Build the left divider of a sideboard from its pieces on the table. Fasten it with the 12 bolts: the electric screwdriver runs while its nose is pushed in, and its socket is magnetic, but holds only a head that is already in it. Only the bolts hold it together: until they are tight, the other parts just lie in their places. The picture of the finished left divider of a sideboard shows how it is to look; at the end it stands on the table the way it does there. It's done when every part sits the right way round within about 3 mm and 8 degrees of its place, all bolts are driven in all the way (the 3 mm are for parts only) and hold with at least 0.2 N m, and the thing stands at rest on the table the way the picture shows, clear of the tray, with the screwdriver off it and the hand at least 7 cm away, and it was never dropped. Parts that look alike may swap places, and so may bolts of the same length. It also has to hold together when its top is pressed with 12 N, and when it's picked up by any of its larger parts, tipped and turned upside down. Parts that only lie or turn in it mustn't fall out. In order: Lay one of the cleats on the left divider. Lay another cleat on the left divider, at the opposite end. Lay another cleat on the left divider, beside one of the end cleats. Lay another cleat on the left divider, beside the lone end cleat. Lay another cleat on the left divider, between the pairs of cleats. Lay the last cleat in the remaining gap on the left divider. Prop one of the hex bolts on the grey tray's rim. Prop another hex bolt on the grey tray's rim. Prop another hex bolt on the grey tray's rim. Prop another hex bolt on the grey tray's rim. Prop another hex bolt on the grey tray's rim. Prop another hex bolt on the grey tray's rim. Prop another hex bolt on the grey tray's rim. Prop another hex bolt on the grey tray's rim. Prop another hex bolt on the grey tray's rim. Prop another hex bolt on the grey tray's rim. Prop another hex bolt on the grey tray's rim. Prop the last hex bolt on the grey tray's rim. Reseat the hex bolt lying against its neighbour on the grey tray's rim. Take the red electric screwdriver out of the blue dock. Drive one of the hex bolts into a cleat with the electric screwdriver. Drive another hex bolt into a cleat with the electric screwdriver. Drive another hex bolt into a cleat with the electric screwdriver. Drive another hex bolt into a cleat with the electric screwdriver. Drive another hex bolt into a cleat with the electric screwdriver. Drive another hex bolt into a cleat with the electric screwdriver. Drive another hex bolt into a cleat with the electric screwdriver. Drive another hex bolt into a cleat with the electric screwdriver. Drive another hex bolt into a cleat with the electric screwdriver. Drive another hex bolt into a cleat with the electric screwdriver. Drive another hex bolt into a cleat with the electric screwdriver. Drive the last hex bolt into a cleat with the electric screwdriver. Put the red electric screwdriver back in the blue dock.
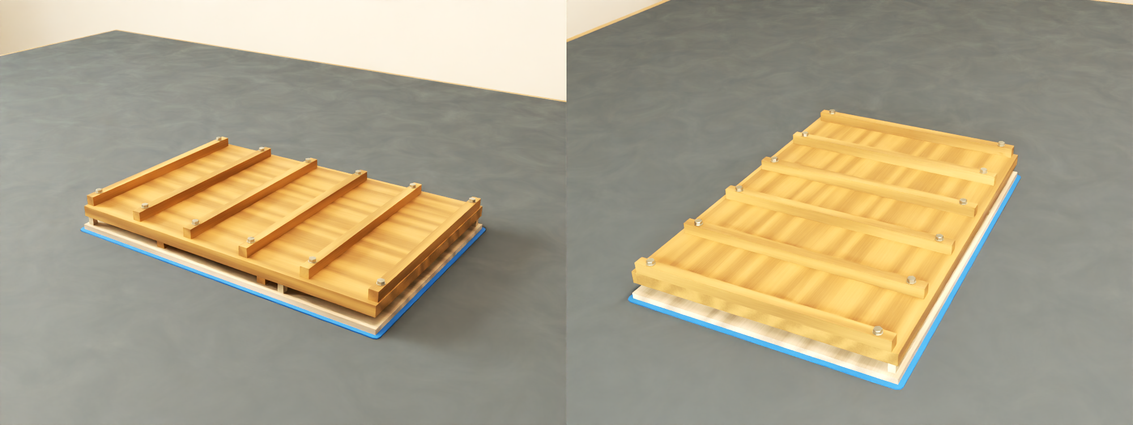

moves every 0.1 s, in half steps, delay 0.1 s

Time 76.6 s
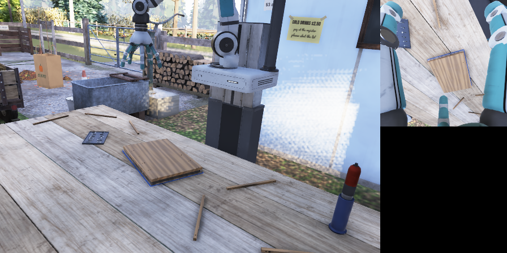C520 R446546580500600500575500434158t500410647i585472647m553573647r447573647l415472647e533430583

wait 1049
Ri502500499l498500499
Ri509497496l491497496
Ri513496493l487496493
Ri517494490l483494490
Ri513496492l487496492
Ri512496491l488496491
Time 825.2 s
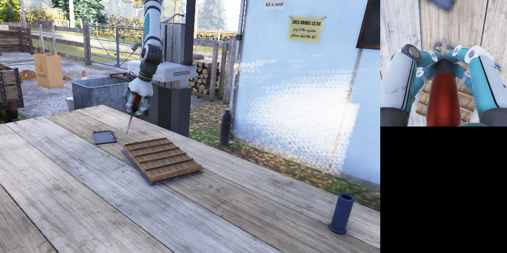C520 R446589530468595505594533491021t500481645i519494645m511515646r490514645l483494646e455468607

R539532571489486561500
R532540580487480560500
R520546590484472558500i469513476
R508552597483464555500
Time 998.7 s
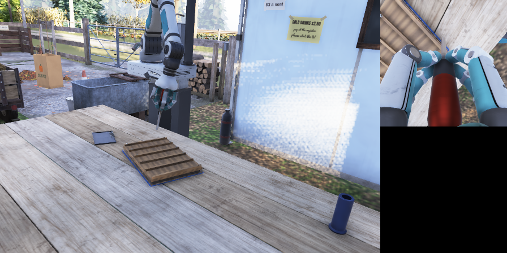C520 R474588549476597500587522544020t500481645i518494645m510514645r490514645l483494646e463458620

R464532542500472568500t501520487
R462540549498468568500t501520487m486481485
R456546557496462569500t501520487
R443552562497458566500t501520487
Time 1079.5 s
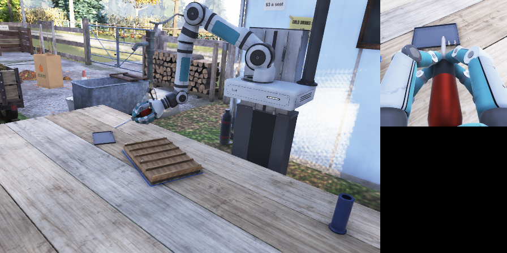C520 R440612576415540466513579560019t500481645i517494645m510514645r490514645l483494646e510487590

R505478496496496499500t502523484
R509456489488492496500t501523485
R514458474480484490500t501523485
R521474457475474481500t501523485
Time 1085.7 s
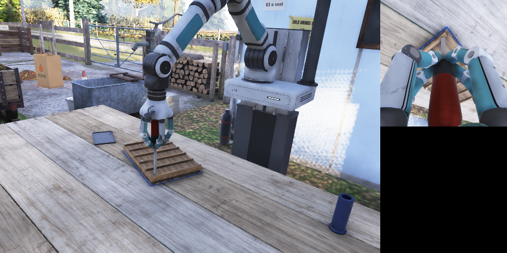C520 R478593457499600500453499588019t500481645i517494645m510514645r490513645l484494645e536467514

R501508502t501523485
R501508502t501523485
R503510501t501523485
R503510501t501523485
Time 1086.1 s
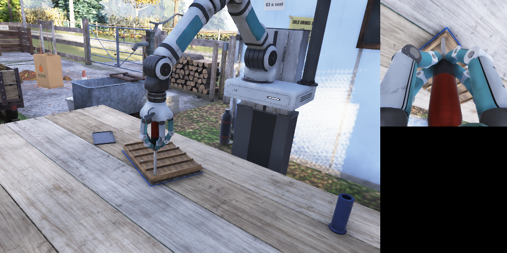C520 R478594458499600500453499588019t500481645i517494645m510514645r490513645l484494645e536468513

Rt501523485
Rt501523485
R501506504t501523485
R501508504t501523485
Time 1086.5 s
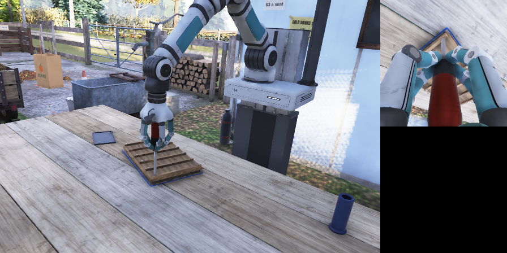C520 R478595457499600501453499588019t500481645i517494645m510514645r490513645l484494645e535468513

Rt501523485
Rt501523485
Rt501523485
R501508504t501523485
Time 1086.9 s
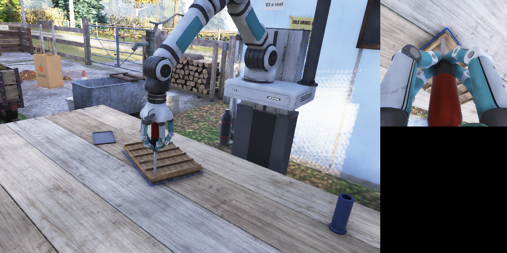C520 R478595457499600500453499588019t500481645i517494645m510514645r490513645l484494645e535468513

Rt501523485
Rt501523485
R501508502t501523485
Rt501523485
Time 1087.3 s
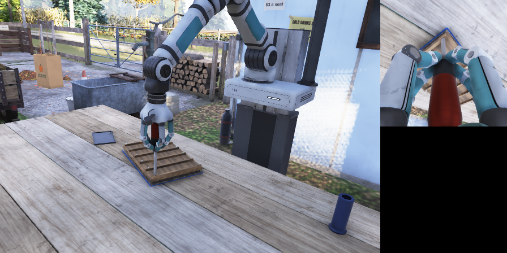C520 R478595457499600500453499588019t500481645i517494645m510514645r490513645l484494645e535468513

Rt501523485r517475478
R501508504t501523485
Rt501523485
R501508504t501523485
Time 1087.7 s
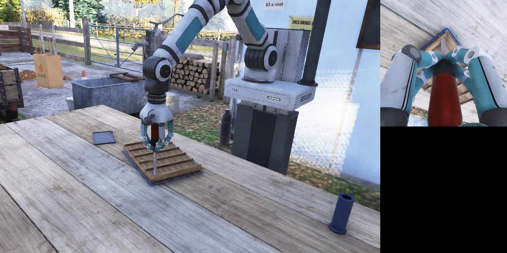C520 R478596457499600501453499588019t500481645i517494645m510514645r490513645l484494645e535469513

Rt501523485
Rt501523485
R501510504t501523485
Rt501523485
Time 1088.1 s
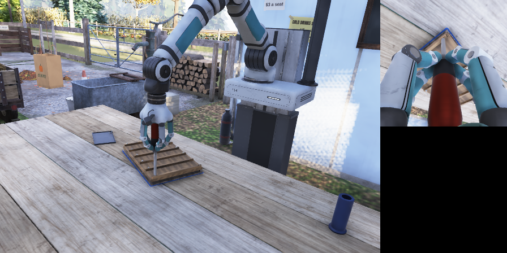C520 R478596457499600500453499588019t500481645i517494645m510514645r490513645l484494645e535469513

Rt501523485
Rt501523485
R501510504t501523485
Rt501523485
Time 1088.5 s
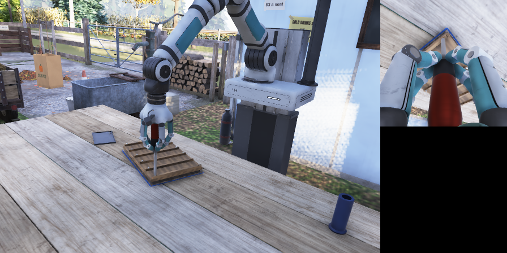C520 R478596457499600500453499588019t500481645i517494645m510514645r490513645l484494645e535469513

R503510503t501523485
R503512503t501523485
Rt501523485
R501510504t501523485
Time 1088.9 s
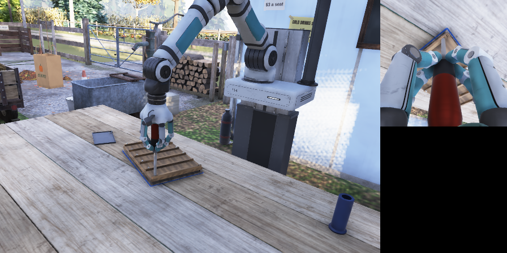C520 R478596457499600500453499588019t500481645i517494645m510514645r490513645l484494645e535469513

Rt501523485
R501512502t501523485
Rt501523485
Rt501523485
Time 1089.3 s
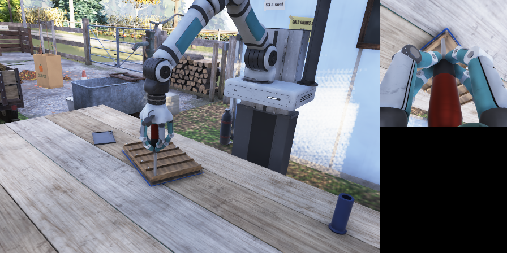C520 R478596457499600501453499588019t500482645i517494645m510514645r490513645l484494645e535469513

R501512504t501523485l528506481
Rt501523485
R501512504t501523484r516475478
Rt501523484m486479483
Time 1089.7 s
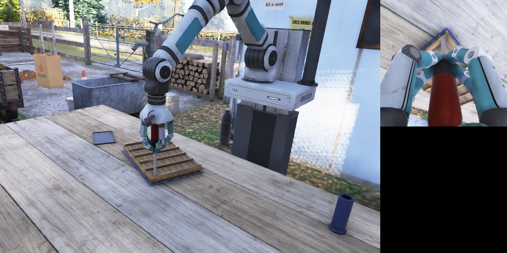C520 R478596457499600501453499588019t500481645i517494645m510514645r490513645l484494645e535469512

Rt501523485
Rt501523485r517475478l529507480
Rt501523484i468507476
Rt501523484
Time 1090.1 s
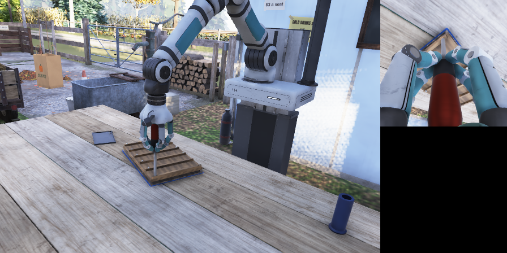C520 R478596457499600501453499588019t500482645i517494645m510514645r490513645l484494645e535469512

Rt501523484
Rt501523484
Rt501523485
Rt501523485
